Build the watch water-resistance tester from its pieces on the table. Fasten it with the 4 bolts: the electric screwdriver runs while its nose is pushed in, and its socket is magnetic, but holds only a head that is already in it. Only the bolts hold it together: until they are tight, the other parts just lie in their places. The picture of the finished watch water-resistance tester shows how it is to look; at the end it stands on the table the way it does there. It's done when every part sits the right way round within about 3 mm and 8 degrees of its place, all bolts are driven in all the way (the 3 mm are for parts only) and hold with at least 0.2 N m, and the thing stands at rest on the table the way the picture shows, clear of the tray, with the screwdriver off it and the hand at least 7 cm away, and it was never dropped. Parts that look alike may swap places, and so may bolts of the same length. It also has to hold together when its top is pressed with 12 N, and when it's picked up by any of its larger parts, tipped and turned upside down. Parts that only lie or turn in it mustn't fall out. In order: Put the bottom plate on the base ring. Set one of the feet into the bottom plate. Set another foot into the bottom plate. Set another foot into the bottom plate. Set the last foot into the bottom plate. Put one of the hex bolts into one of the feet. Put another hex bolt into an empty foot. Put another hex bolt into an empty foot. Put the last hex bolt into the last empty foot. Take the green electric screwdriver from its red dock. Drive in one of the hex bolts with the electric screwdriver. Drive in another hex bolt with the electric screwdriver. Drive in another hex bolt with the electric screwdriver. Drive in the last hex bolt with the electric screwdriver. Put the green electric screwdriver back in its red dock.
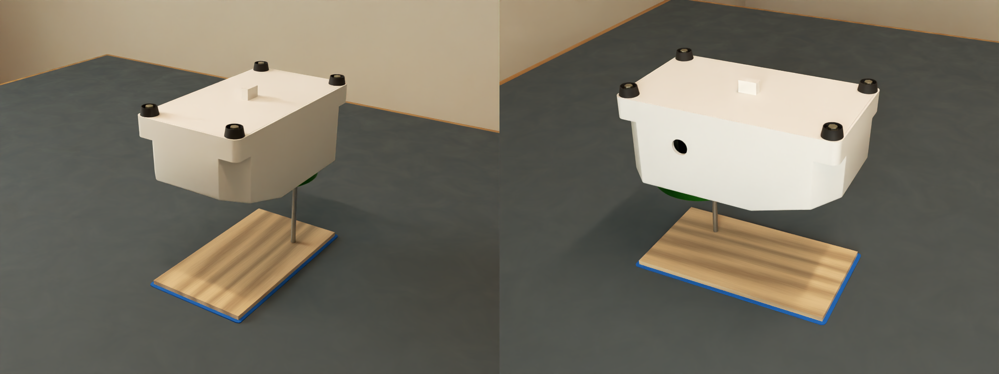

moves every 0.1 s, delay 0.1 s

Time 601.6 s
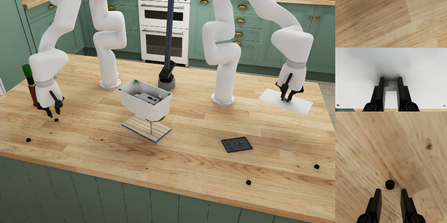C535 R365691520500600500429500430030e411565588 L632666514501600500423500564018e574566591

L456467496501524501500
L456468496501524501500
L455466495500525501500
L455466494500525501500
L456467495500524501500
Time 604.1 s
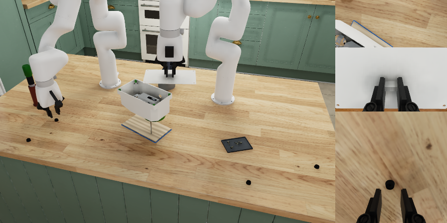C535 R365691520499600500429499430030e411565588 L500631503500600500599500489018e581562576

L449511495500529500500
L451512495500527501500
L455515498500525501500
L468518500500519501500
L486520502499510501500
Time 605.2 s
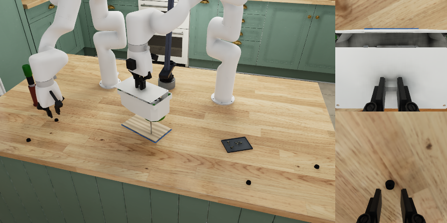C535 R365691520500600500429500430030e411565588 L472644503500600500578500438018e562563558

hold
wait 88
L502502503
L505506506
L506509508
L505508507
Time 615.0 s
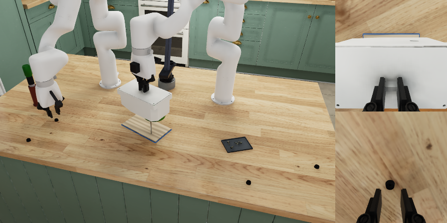C535 R365691520500600500429500430030e411565588 L475649506500600500578500438018e564562560

L498500499
L498500499
L499500499
L499500498
L500500498
L501500498
L502500499
hold
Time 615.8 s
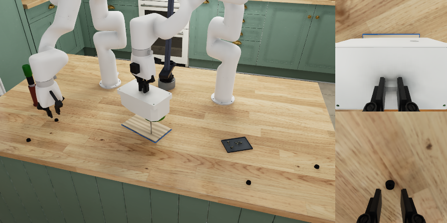C535 R365691520500600500429500430030e411565588 L475650506500600500578500438018e564562559

L502500501
hold
L501500502
L500500502
L499500502
hold
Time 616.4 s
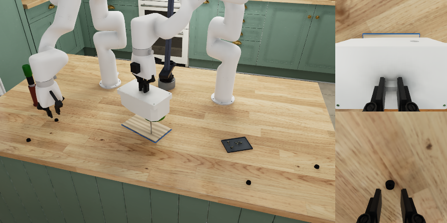C535 R365691520500600500429500430030e411565588 L475650506499600499578500438018e565562560

L498500501500500500500
hold
L498500500
L498500499
L499500498
hold
L500500498
L501500498
L502500498
L501500499
L500500500
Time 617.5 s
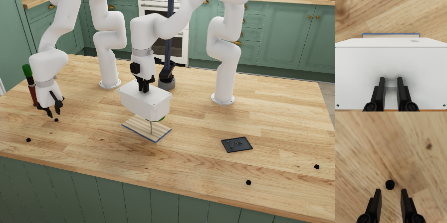C535 R365691520500600500429500430030e411565588 L475650506500600500578500438018e564562560

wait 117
R500501500
R501508500
R502515501
R502516501
R500513500
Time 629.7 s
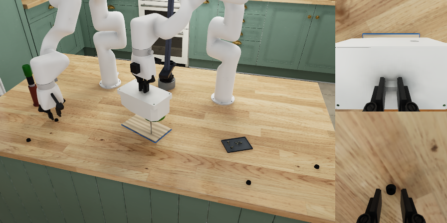C535 R365695521500600500429500430030e411566585 L475650506500600500578500438018e564562560

R499508500
R500504500
R500502500
R500502500
hold
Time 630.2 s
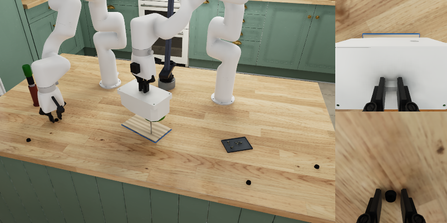C535 R365698520500600500429500430030e411567581 L475650506500600500578500438018e564562560

hold
hold
R500500500500500500484
hold
hold
hold
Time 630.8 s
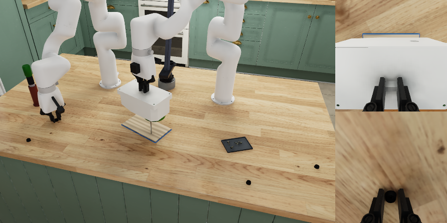C535 R365699520500600500429500430017e411567581 L475650506500600500578500438018e564562560

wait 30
L500501500500500500515
L500501500500500500512
hold
hold
hold
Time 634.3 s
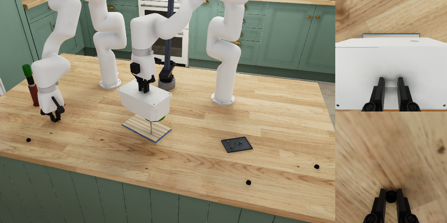C535 R365699520500600500429500430017e411567581 L475650506500600500578500438024e564562560

hold
L500499500
R500491500 L500492500
R500479500 L500481500
R500470499 L502475498500499500500
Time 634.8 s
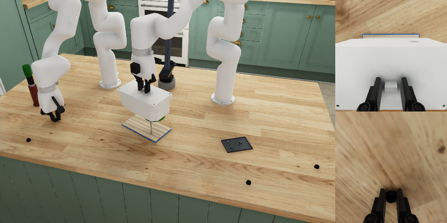C535 R365697521500600500429500430017e411567582 L475649506500600500578500438030e564562560

R501469500 L506476495500498499500
R503463500500502499500 L517482485500495499500
R505455500500504499500 L528489475500491500500
R506447498500506500500 L539496468501488500500
R508448499501506500500 L539497469501488500500
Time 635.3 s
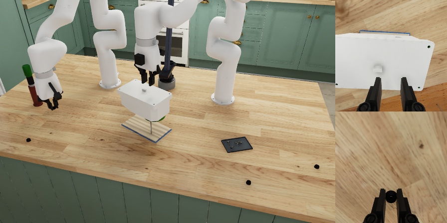C535 R367678520500600499427499432017e410562600 L482638499500600499583499445030e568562562

R508446499501506500500 L540497467500487500500
R508446500501506499500e495501527 L540498467500487500500
R512447498501506499500 L539499467500488500500
R517448498501506499500 L539501467500488499500
R528455497501506500500 L538503468500488499500
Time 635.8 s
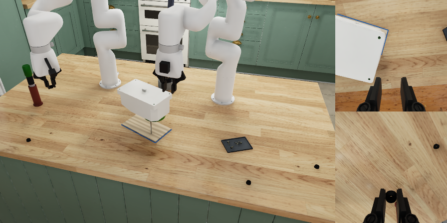C535 R371649520500600499419499441017e408562618 L504637482500600500594500466030e572561563

R537460496501508500500 L540506468500487500500
R545473495501508500500 L540509468500488500500
R549483494501507499500 L537514469500489500500
R554492494501506499500 L538517468499488500500
R555498495500506500500 L538520469500488500500
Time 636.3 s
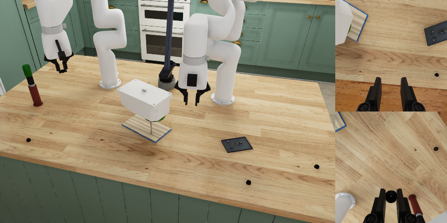C535 R391631518500600499412499453017e409563623 L524641464500600500599500487030e572562559

R554501495500507500500 L533522472500489500500
R556500494500507499500 L535526471500489500500
R554501494500506499500 L533528473499490500500
R552500494500506500500 L531530474499490500500
R553503495500508500500 L532532473499490500500
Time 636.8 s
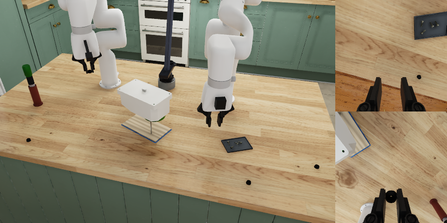C535 R421631515500600500407500464017e411562621 L544654448500600501600500509030e569564548

R552507495500510500500 L532532474500490500500
R545517495500514499500 L531531474499490500500
R536528497500517499500 L531532474499490500500
R518529498499514499500 L529530474499491500500
R508525500 L532531474500491500500
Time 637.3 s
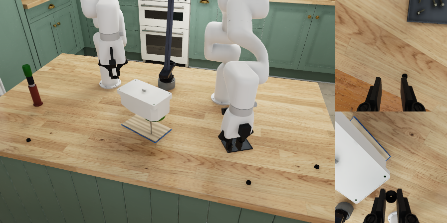C535 R446638512500600500401500486017e415561613 L561671434500600500596500527030e567570532

R501515500499502500500 L529531477500491500500
L525532479499492500500
L515529486499495500500
R499500500 L507523494
L500514498
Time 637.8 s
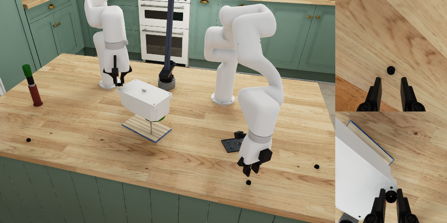C535 R448645512500600499400500492017e416561611 L575688422500600501591500542030e568580517

hold
hold
hold
hold
L500500500
hold
